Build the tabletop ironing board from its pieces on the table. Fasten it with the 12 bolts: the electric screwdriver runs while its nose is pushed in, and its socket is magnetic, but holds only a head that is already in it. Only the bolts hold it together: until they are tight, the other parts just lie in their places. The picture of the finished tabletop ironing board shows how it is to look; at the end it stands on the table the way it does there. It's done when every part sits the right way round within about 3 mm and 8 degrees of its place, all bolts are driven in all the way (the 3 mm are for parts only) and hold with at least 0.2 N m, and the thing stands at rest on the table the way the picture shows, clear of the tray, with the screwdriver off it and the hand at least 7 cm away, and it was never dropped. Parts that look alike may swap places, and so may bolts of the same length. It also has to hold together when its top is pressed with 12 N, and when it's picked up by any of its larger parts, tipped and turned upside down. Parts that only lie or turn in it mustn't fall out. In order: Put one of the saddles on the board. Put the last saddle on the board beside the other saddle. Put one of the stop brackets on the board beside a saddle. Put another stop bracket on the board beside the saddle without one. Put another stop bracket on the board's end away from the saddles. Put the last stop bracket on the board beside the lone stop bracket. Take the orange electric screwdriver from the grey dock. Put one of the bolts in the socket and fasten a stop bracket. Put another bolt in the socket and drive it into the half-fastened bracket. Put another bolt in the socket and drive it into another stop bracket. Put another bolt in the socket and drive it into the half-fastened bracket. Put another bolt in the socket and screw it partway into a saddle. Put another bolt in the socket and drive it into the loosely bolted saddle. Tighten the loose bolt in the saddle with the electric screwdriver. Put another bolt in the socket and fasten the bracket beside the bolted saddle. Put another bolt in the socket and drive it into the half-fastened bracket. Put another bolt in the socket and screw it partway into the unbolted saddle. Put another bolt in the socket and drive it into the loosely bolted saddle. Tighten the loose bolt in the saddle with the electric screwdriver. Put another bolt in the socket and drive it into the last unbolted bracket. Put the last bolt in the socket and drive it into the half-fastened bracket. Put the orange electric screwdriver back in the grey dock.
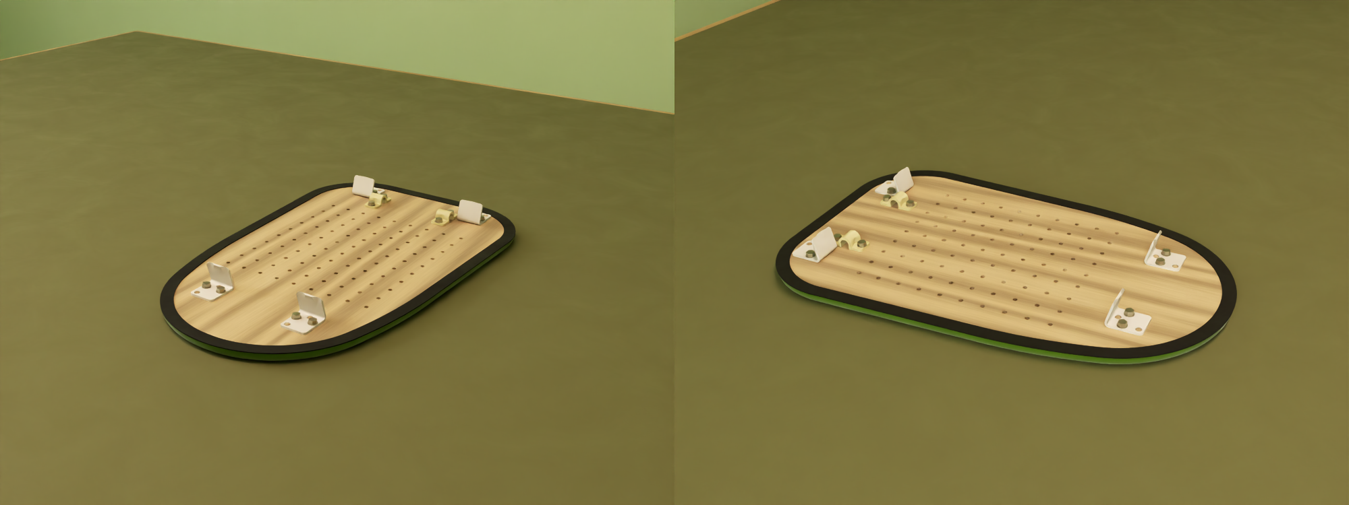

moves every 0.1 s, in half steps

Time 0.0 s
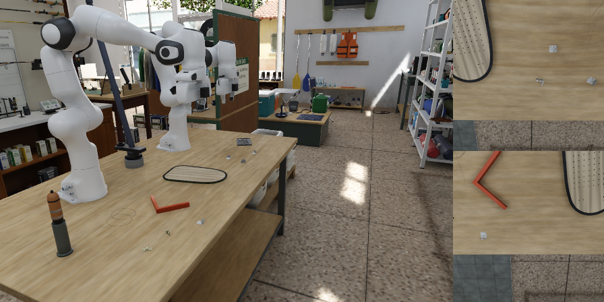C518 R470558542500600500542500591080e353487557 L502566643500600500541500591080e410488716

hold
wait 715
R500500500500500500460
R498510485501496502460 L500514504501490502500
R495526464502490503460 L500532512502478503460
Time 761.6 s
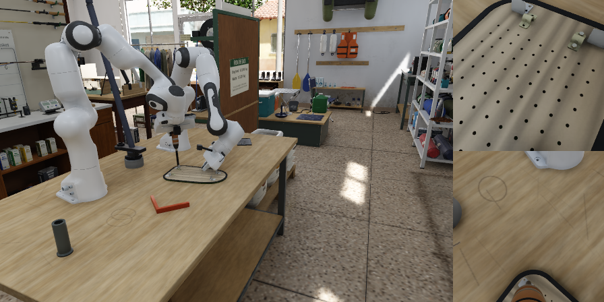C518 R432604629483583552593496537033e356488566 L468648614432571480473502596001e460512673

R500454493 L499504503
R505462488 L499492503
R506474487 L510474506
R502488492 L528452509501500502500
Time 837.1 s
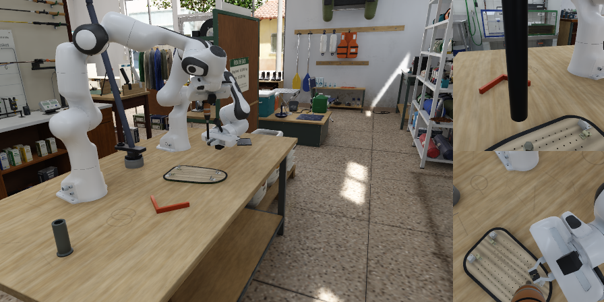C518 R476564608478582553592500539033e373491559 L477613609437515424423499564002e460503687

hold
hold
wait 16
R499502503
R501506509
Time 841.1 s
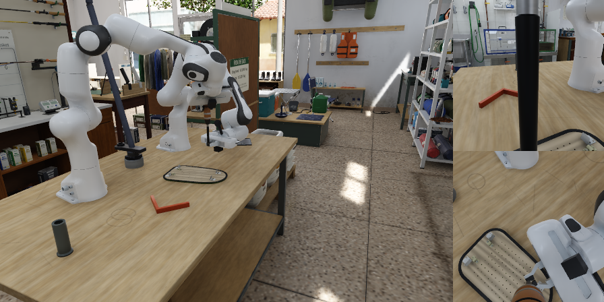C518 R476569610478582553592500539033e375492559 L476613609436501423423500564002e465507685

R498496501
R498498501
hold
hold
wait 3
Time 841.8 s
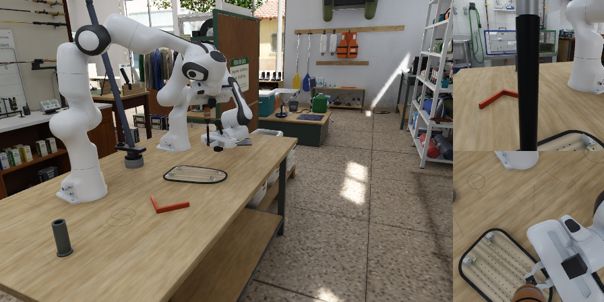C518 R476569610478582553592500539033e375492559 L476613609436501423423500564001e465507685

hold
L500500500498500501516
hold
hold
hold
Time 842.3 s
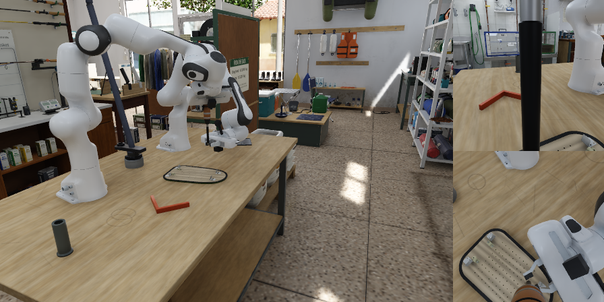C518 R476569610478582553592500539033e375492559 L476613609436500423423500564017e465508685

R502496499
R502488499
R502480499
R500476500
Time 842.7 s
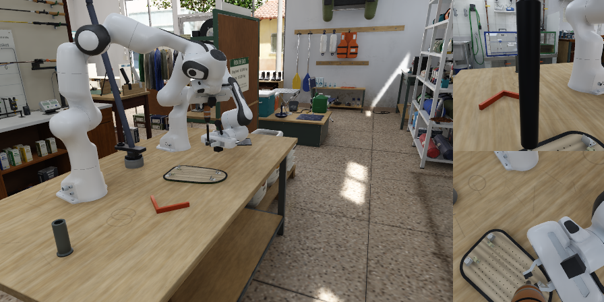C518 R476567610478582553592500539033e374491559 L476613609436500423423500564017e465508685

R500480500
R500488500
hold
R500498500
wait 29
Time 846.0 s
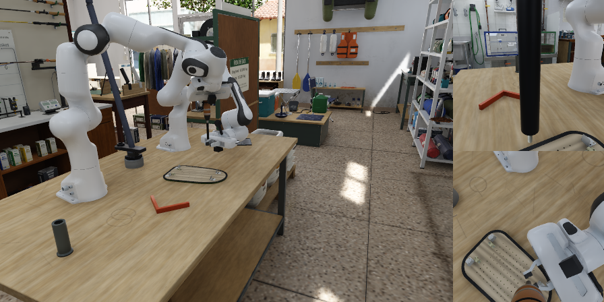C518 R476564610478582553592500539033e374491559 L476613609436500423423500564017e465508685

R498490501
R494470501
R477462504 L504506502502500499500
R442480511 L511522512503500498500
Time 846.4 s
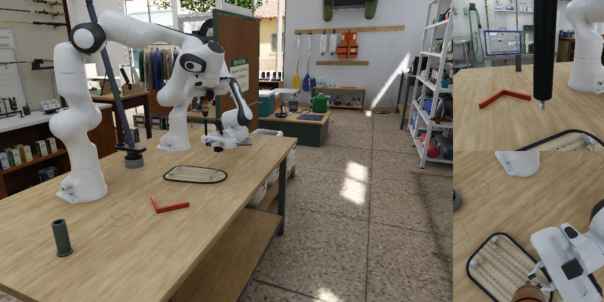C518 R472559611478582553592500538033e371490560 L477614609436501423423500564017e465508685

R409502511 L509538516511500491497
R395510498 L491554508526500478509
R394512480 L472560495541502467500
R394516473498500501500 L463562489549502460497
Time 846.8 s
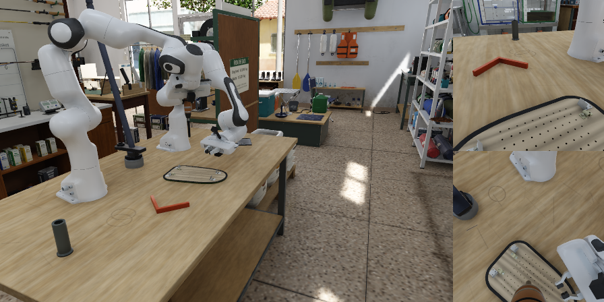C518 R453561610479582553592499538033e350487563 L475624610437522425424499564016e462507683

R400522470 L464562486551500457500
R408534472 L463564484549500458500
R424552477 L468562489542502462497
R447570484 L478556494531500473500
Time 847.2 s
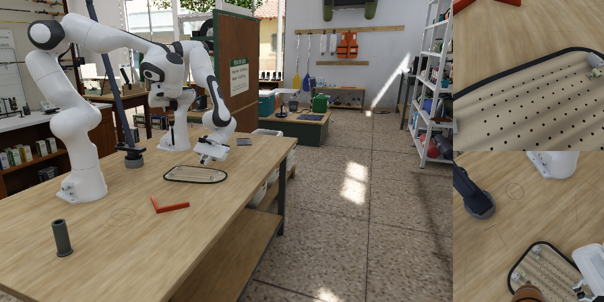C518 R432571605479582553592499538033e331489565 L468639608450564442424500565008e452504678

R466582489 L488548495518500483497
R483586494 L495538499e494518473
R494582497 L497526499502500496500
R499578498 L500516500
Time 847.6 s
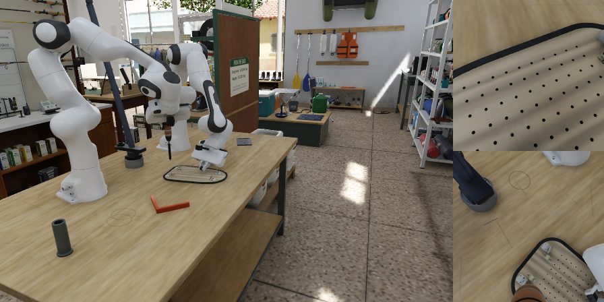C518 R429589604478582553592500539033e335488564 L467646607453570445424500565000e450507673

R500568500 L499510498
R502552499 L499506498
R502532499 L500506500
R502514499
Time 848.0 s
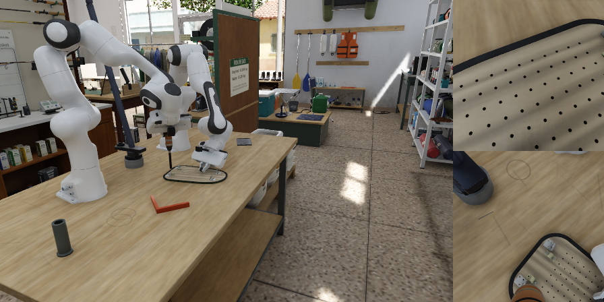C518 R429599603478582553592500538033e344487564 L467647607454570446424500565000e451508671

L500504500
L498504501
R500498500 L498506501
L498506501
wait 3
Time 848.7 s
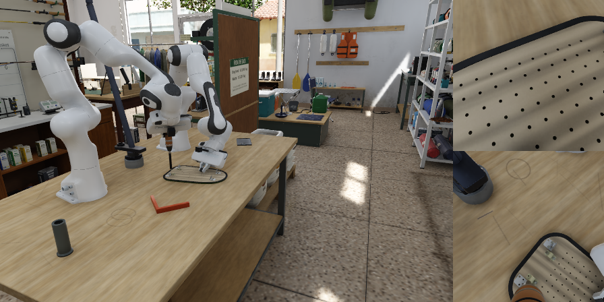C518 R429600603478582553592500538033e344487564 L467648607455570445424501565000e451509671

hold
hold
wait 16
R499500505 L498506501
R495502512
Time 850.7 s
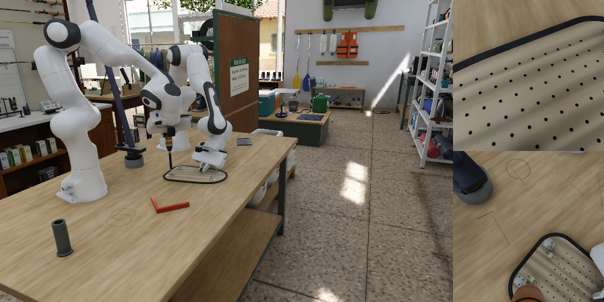C518 R429600604478582553592500538033e344487564 L467648607455570445424501565000e451509671

R495506515 L498508501
R496512509
R498514504 L498510501
R499514498
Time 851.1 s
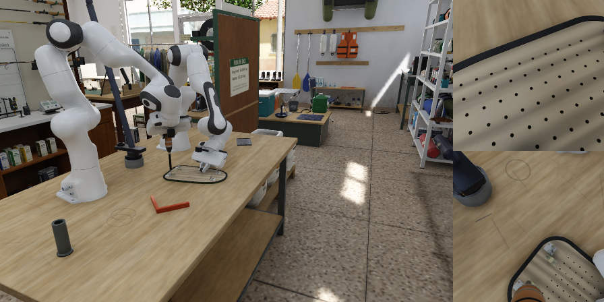C518 R428602606478582553592500538033e346487564 L467648607455570445424501565000e451509671

R499514498 L498512501
R500512500
R500506500
R502502499
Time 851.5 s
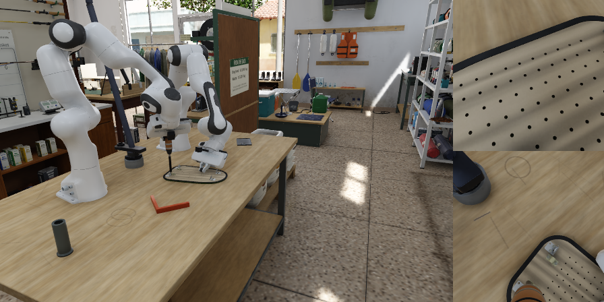C518 R428605606478582553592500538033e348487564 L467648607455570445424501565000e451509671

hold
hold
hold
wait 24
R498500501
